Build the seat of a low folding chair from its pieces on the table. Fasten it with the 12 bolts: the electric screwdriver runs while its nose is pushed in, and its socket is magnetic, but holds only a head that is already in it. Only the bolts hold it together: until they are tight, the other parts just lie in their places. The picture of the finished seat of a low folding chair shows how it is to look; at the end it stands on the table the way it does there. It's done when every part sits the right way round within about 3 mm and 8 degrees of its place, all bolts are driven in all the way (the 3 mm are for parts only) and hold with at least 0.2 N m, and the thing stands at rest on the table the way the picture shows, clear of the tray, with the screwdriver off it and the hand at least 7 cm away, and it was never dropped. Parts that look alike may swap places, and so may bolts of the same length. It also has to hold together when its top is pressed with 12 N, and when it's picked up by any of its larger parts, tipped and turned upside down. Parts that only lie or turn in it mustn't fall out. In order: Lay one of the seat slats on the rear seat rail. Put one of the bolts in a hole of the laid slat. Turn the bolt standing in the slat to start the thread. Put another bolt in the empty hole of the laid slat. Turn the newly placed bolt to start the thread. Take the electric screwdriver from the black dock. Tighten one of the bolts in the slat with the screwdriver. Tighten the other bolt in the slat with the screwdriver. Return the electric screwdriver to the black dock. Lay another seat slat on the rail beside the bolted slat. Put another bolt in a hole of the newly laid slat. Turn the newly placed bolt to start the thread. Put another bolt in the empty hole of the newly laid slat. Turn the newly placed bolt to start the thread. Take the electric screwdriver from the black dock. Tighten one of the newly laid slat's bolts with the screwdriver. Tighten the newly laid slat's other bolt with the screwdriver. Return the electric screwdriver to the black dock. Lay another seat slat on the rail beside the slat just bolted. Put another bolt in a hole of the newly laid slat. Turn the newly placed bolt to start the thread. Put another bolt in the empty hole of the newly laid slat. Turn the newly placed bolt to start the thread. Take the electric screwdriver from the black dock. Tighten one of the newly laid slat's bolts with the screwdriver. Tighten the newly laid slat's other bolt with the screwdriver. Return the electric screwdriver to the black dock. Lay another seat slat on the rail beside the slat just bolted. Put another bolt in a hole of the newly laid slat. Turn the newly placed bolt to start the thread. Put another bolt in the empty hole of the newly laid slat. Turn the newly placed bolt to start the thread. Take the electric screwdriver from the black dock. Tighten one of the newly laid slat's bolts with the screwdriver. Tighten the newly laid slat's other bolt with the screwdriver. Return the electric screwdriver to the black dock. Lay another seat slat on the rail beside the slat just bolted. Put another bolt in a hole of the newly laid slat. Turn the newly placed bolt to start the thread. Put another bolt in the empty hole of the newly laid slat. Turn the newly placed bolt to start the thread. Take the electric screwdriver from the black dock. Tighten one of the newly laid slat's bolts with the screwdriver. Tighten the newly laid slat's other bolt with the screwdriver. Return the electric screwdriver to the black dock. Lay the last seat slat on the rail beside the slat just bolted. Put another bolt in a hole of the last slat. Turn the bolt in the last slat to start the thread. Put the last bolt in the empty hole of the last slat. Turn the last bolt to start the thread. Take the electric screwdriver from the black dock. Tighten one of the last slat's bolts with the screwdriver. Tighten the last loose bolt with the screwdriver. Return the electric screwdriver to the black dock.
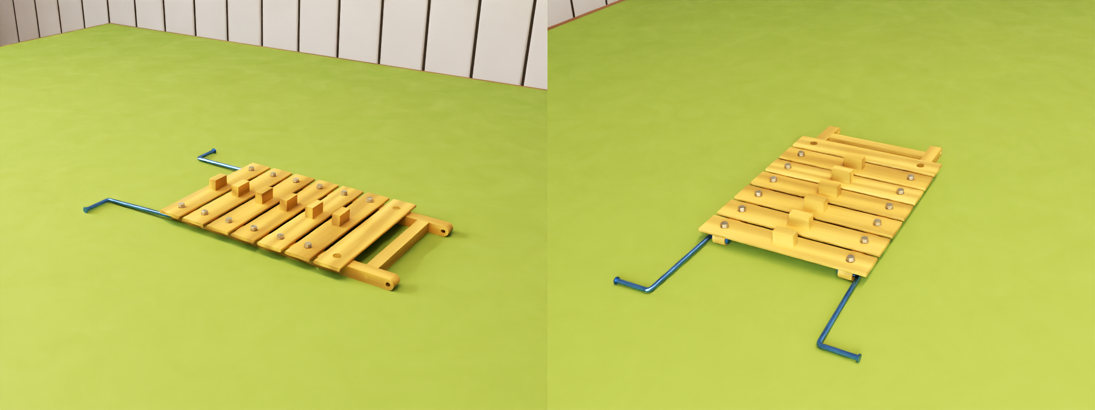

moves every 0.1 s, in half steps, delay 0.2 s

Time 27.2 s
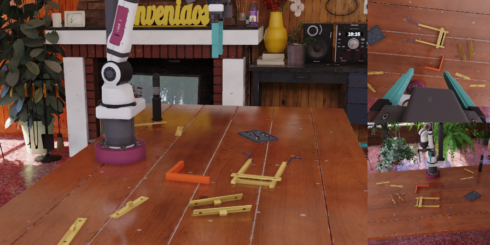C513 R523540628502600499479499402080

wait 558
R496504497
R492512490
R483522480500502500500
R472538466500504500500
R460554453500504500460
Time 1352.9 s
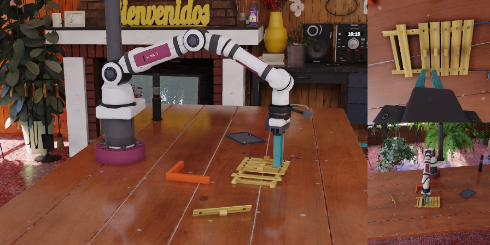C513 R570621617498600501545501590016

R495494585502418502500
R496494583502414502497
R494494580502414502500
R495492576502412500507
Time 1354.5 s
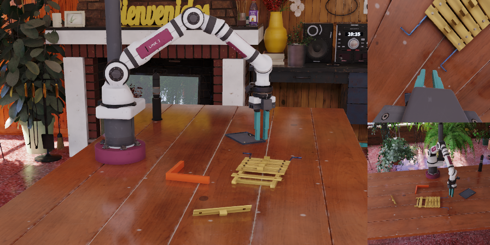C513 R564617680500600497412498452018

R495504564502414502500
R495502566502412500500
R495502568502412500500
R495504575502414500500
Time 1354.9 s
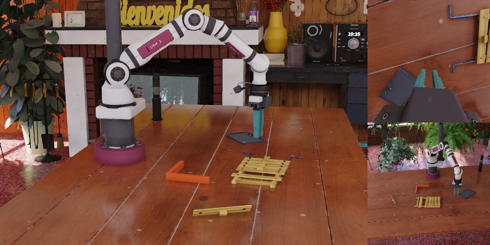C513 R563618691501600497452498412018

R496506581502414500500
R494506582502414500500
R496508581502418500500
R499510579502430500500
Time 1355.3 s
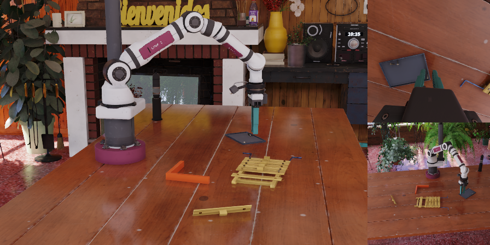C513 R562619708502600499523498403018

R503512570502444500500
R500516553502462498500
R496518532500478498500
R497516516500490500500
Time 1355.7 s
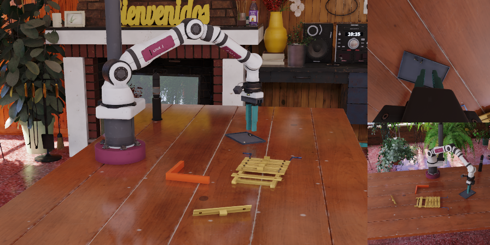C513 R563621722501600500563499422018

R499512504
R500510500
R500506498
hold
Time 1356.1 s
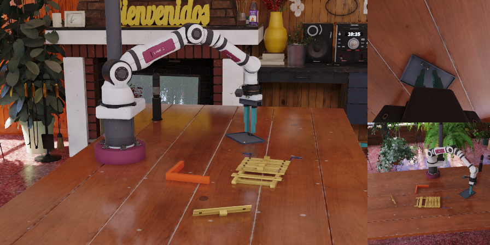C513 R562624727501600500571499429018

hold
hold
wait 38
R500502500500498500500
R500504500500496498500
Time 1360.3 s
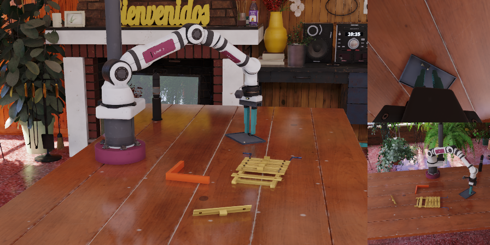C513 R562625726501600500570499429018

R500506500500496498500
R500508500500496500500
R498510500
R498508500
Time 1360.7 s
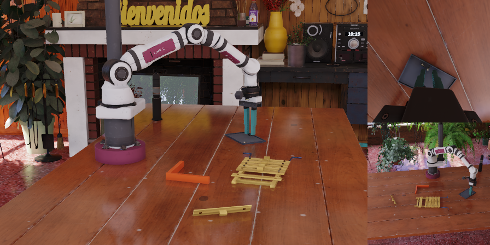C513 R562626726502600500572499431018

R500506502
R500506500
R500504500
hold
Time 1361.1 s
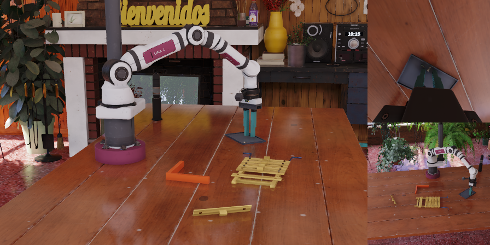C513 R562628726502600500573499431018

hold
R500500500500500500494
hold
R500500500500500500495
R500500500500500500496
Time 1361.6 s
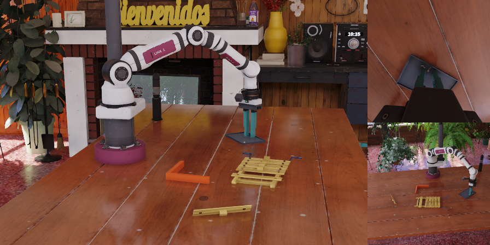C513 R562628726502600500573499431012

hold
R500500500500500500497
hold
hold
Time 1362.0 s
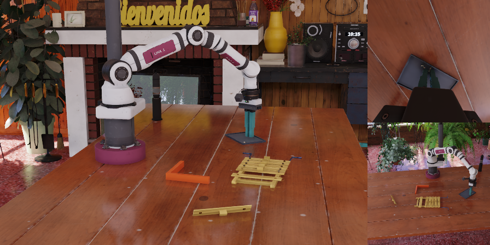C513 R562628726502600500573499431006

R500500500500500500504
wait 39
R500496500
R500492500
R500490500
R498490500
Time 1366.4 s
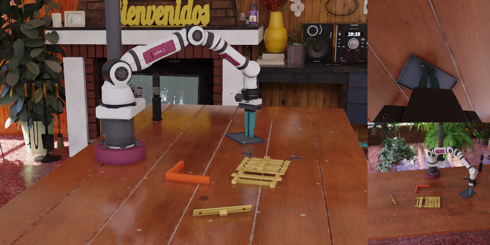C513 R562628726502600500573499431006

R490494498
R486502497
R492506498
R496508499
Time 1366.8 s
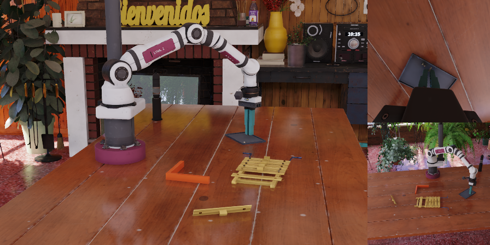C513 R561626726502600500572499431006

R498508500
R500506498500500500514
R500502498500500500506
hold
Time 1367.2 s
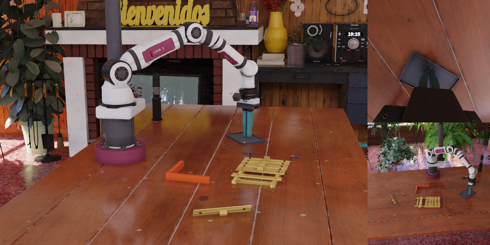C513 R560628726502600500572499431006

hold
hold
hold
hold
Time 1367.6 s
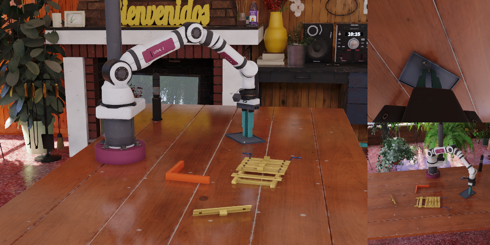C513 R560628726502600500572499431012

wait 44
R500498500
R500496500
R500492500
R500486502500506498500
R500478502501512496503
R498476502503526495500
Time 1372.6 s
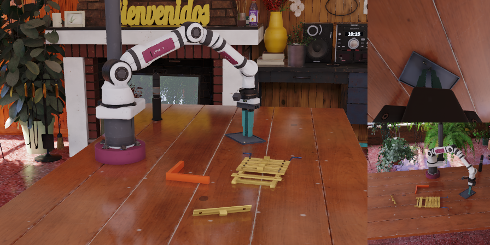C513 R560627726502600500572499431012

R498476502506540491497
R500484502508550489500
R500494502508552489500
R500504502506544491500
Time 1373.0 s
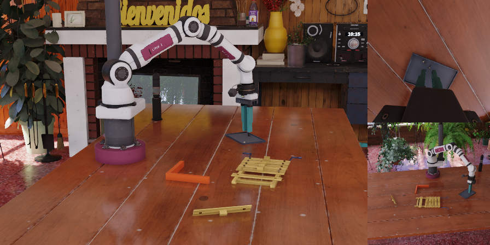C513 R559622726508600502555497416011

R500512500505530493500
R500516498503518496500
R500516498
R500510500
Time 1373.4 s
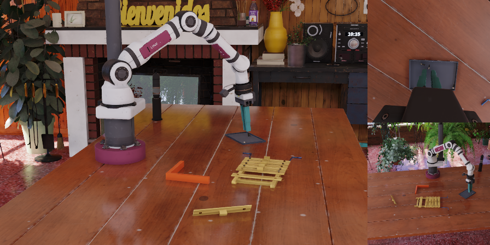C513 R559623727515599503529499404011

R500506500
hold
hold
hold
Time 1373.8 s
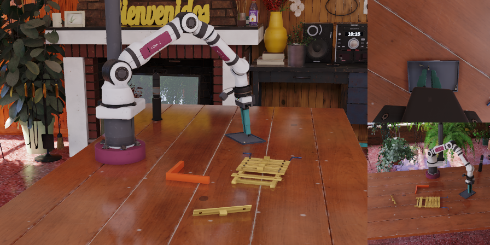C513 R559625727515599503527499404011

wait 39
R500502502500504500500
R500506502
R498508500500504500500
R498508500500504500500
R498510502
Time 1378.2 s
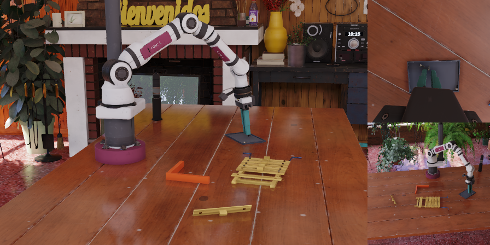C513 R559626727515599503525499403011

R500510502
hold
R502502500
R502502500500500500497
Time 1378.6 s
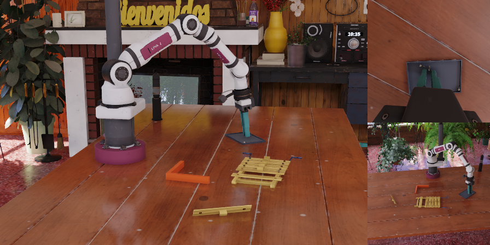C513 R559628727515599502523499403011

R500502500500500500497
R500502500500500498504
R500502500500500498504
R500502500500500500504
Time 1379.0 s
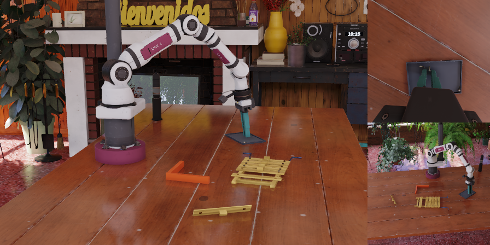C513 R559628727515599503523499403007

hold
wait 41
R498500500
R498498498
R500492498
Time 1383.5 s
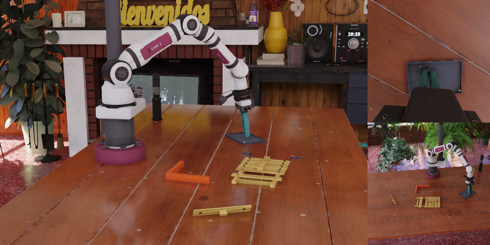C513 R559628727516599503524499403006

R500486498
R500482492498500502500
R498480481495496503500
R496480460490490508500
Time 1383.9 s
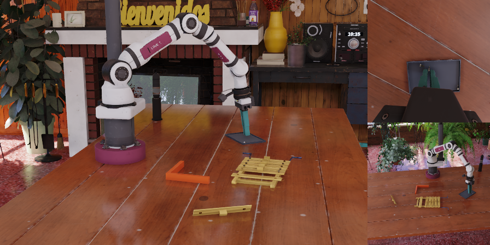C513 R558626727516599503523499403006

R492482437485486513500
R488484414476478518500
R486484395469472522500
R482484384464468528500
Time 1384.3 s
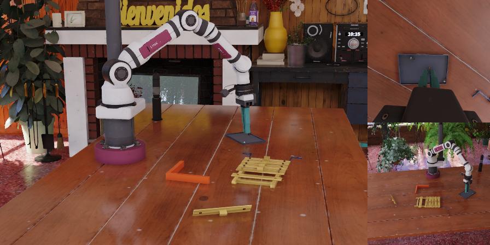C513 R557621714507600494535491407006

R477484377459464531500
R476486375455460534500
R476486375452458535500
R476488375450456535500
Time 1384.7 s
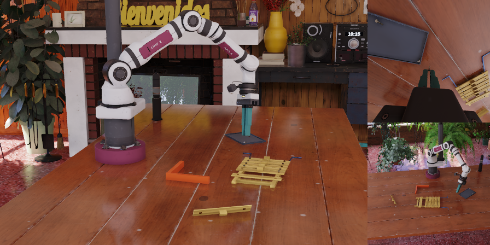C513 R553618688492594467561479423006

R477490377450456535500
R479490380452456535500
R479488382453456533500
R479492382455458532500
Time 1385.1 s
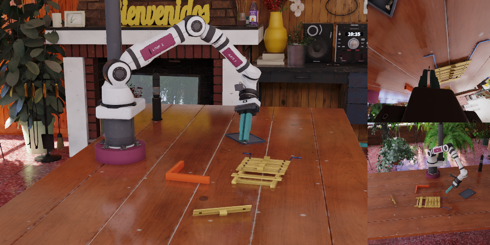C513 R549615662486575435586477455006

R481496382457462530500
R486500387462466527500
R488502394467470524500
R491506411474476519500
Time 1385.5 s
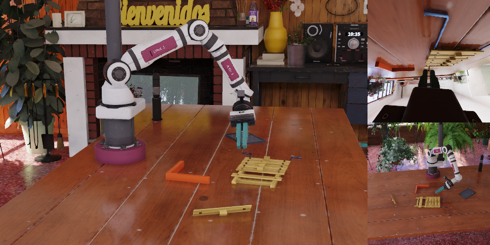C513 R545614641492553415598487483006

R493512431481482513500
R496518456488488508500
R500520478
R502518492498498502500
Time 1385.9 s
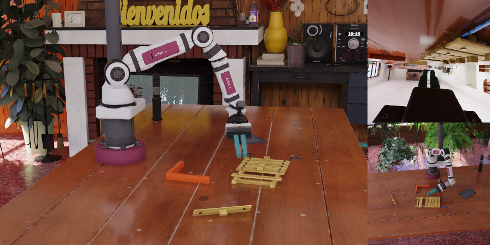C513 R544615624500537407600498499006

R500516498
R500512500
hold
R500502500
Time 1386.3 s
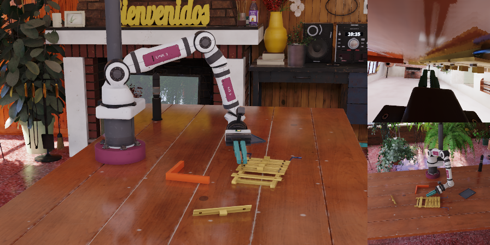C513 R544619622501535406600499501006

hold
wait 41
R500500500502500500500
R500502500504500499500
R500504500
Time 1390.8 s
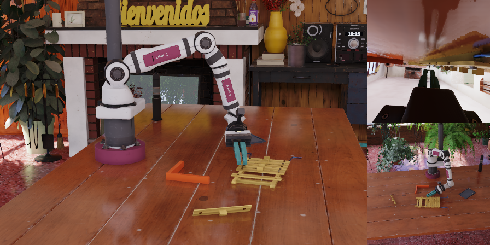C513 R544620622501536407600499501006

R500506500
R500508500
R500510500
R500508500
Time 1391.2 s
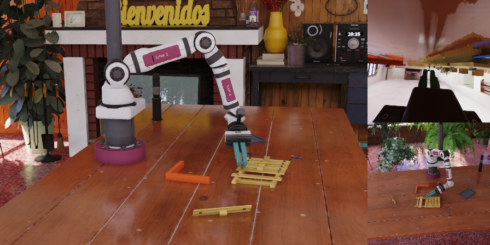C513 R544621622501537407600499501006

R500506500
hold
R500504500
hold
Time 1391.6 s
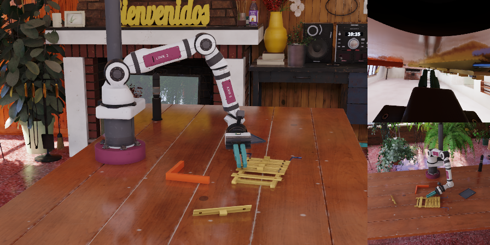C513 R544622622501537407600499501006

hold
R500502500
hold
R500502500502500500500
hold
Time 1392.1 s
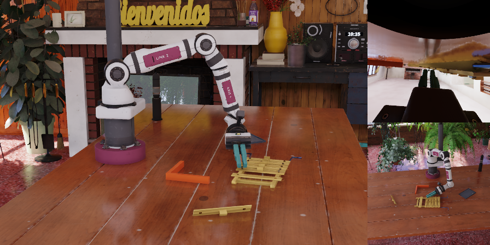C513 R544622622501537407600499501006

hold
R498502500
hold
hold
hold
